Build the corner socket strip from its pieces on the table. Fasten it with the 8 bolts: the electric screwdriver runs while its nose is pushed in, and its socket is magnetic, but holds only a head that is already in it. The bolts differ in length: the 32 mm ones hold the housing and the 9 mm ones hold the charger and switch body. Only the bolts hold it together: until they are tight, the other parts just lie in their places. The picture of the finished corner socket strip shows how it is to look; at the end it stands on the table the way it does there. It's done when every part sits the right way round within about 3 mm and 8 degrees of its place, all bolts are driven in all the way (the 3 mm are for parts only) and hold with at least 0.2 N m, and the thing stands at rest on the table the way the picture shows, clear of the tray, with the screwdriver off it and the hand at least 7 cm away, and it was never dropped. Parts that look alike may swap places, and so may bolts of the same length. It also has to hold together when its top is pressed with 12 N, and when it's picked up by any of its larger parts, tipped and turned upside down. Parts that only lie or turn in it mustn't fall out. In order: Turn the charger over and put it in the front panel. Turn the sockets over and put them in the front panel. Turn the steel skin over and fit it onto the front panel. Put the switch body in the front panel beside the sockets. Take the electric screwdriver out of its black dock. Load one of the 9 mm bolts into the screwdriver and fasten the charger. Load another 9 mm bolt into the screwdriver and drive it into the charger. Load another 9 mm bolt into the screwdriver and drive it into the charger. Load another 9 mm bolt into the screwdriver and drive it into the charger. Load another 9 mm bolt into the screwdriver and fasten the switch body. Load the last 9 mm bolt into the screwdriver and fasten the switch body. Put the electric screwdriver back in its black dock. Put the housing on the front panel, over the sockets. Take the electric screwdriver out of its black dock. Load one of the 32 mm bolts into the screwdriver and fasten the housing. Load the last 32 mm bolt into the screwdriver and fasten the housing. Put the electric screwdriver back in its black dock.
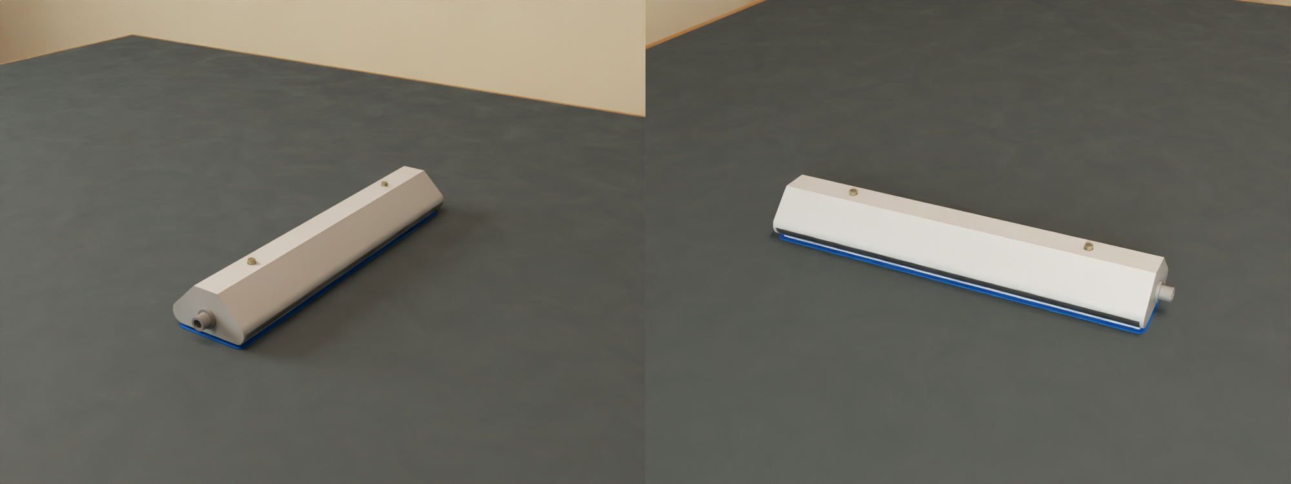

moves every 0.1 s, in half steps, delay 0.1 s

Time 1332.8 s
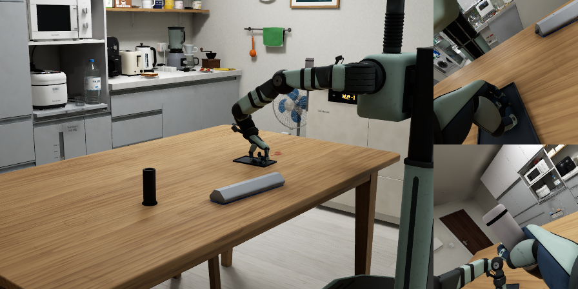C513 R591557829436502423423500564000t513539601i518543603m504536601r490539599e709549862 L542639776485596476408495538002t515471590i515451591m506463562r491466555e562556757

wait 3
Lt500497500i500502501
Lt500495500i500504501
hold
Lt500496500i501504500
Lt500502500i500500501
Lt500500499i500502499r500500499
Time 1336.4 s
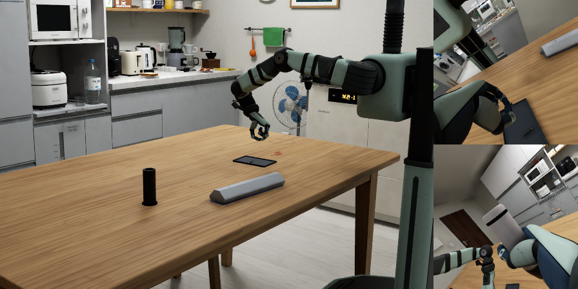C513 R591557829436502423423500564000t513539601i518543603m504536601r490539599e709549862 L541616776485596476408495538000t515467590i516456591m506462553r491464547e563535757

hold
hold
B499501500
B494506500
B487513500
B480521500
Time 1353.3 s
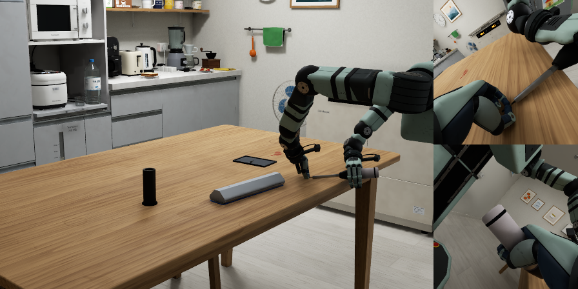C513 R625641712501585448469450419000t513540601i518543603m504536601r490539599e676560765 L583640729531595494481500402000t514467590i516456591m505463559r491466552e571543660

Lm500500497r500500498
Lr500500498
Li500504498m500500498r500499498
Lm500499498
Lr500499498
hold
Lr500499499
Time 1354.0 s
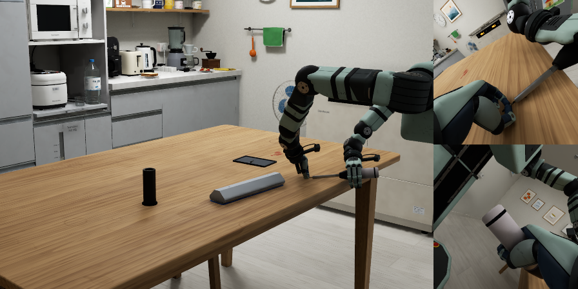C513 R625641712501585448469450419000t513540601i518543603m504536601r490539599e676560765 L583640729530595494481500402000t515467590i516456591m506462554r491465548e571543660

Lt500496498
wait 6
R497496498 L502496497
R493498501 L502494497
R492498502
R492496502
R490496501
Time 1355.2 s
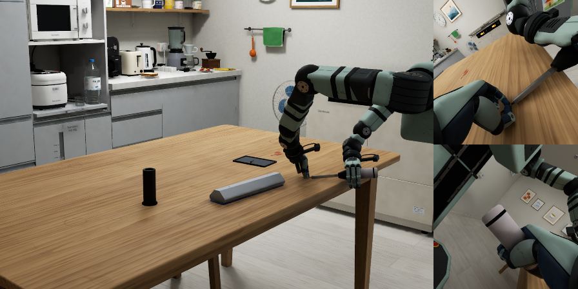C513 R624641712501585448469450419000t513540601i518543603m504536601r490539599e675560765 L583639729530595494481500402000t514467590i516456592m506462554r491464548e571543660

R487496502
R486498501 L501498498
R486498501
R487496502
R490496501
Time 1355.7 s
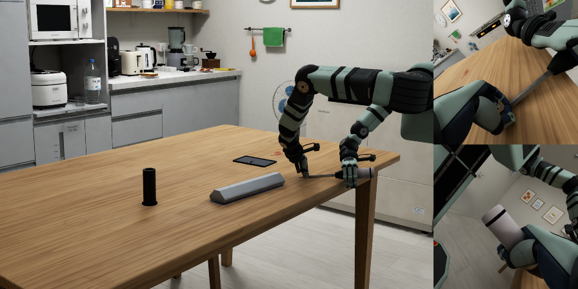C513 R621641713501585448469450419000t513540601i518543603m504536601r490539599e673561764 L582639729530595494481500402000t514467590i516456592m506462554r491464548e571543660

R492496502
hold
hold
Lt501497499
hold
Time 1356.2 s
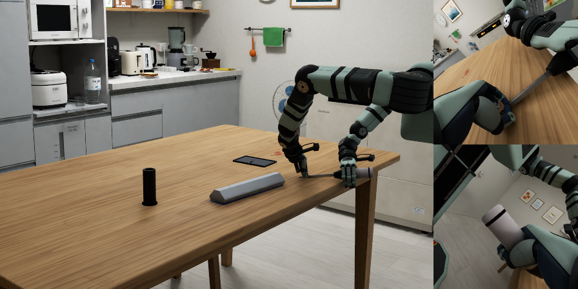C513 R620641713501585448469450419000t513540601i518543603m504536601r490539599e673561764 L582639729530595494482500402000t514466590i516455592m506462554r491464548e571543660

hold
hold
hold
Li501505497
Lt501498499i501503498
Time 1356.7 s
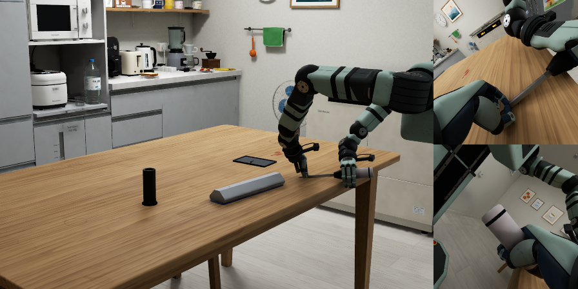C513 R620641713500585448469450419000t513540601i518543603m504536601r490539599e673561764 L582639729530595494482500402000t514466590i516455592m506462554r491464548e571543660

R496496500 Lt500499500i500501500
Lt500501500i500499500
hold
Lt501502500i500499499
Lt501502500
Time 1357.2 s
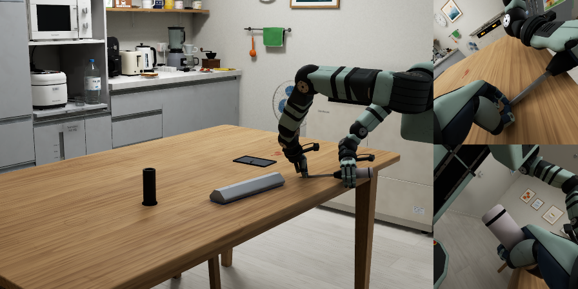C513 R620641713500585448469450419000t513540601i518543603m504536601r490539599e673561764 L582639729530595494482500402000t513466590i515453593m506462554r491464548e571543660

Lt502504500i500498499
R498496499
Lt504504501
hold
R504496497 Lt504502501
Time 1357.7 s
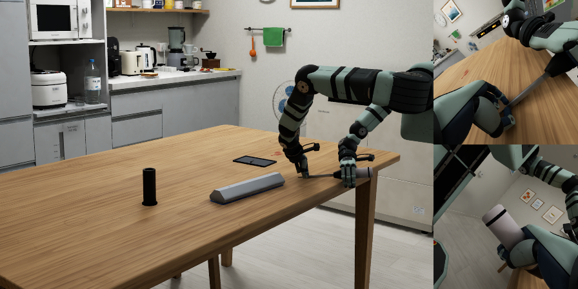C513 R620641713501585448469450419000t513540601i518543603m504536601r490539599e673561764 L583639729530595494481500402000t512470589i515451592m506462554r491464548e571543660

R509496496 Lt502500501i500501500
R515496494
R517496494 Lt499498500
R518496492 Li500499500m500500501r500500501
R518496492 Li500499500m500501504r500501504
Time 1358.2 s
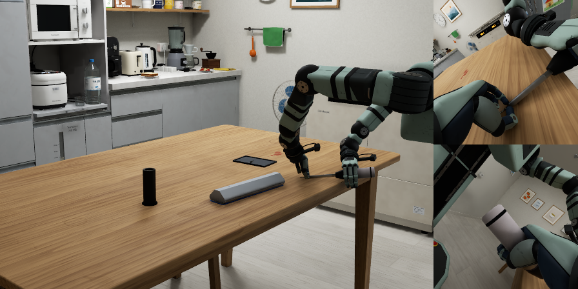C513 R622641713501585448469450419000t513540601i518543603m504536601r490539599e674560765 L583639729531595494481500402002t516471591i515452592m506462554r491464548e571543660

R516496493 Lm500500505r500501504
R509496496 Lm500500505r500501505
Lm500500505r500501504
R501498498 Lm500501503r500501503
Lm500501502
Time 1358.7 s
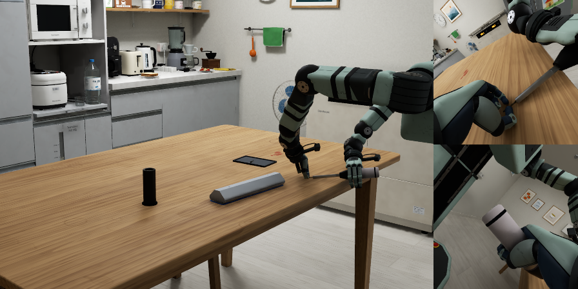C513 R625641712501585448469450419000t513540601i518543603m504536601r490539599e676559765 L583639729530595494481500402001t515470590i515451592m506463560r492466553e571543660

Lm500500501r500500501
hold
hold
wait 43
R500486496 L497492498
R498466495 L489480499
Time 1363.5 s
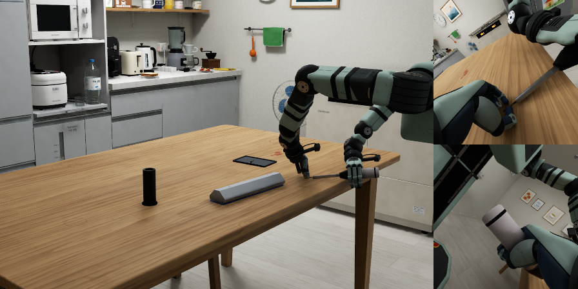C513 R625641712501585448469450419000t513540601i518543603m504536601r490539599e676559765 L583639729530595494481500402000t515470590i515451592m506463562r492466555e571543660

R492450489500506496500 L484468496
R483442477501514487500e519482506 L481458489500498500500
R473436466500522479500 L475450484500494500500
R465432460498526476500 L474442476500492500500
R459432459496528475500 L474438469500490500500
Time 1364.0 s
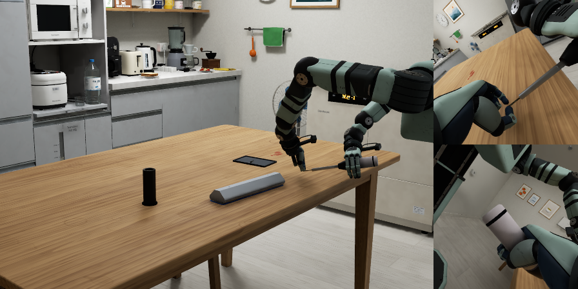C513 R622631708503585447461453421000t513540601i518543603m504536601r490539599e680555767 L579632728530595494482500402000t515470590i515451592m506463562r492466555e569536657

R457436458496528475500 L475438463500490500500
R455436458493526475500 L477444455500490500500
R453436462490526476500 L476450450500490500500
R446438465489528478500 L473458441500490500500
R441442469488528480500 L473468434500490500500
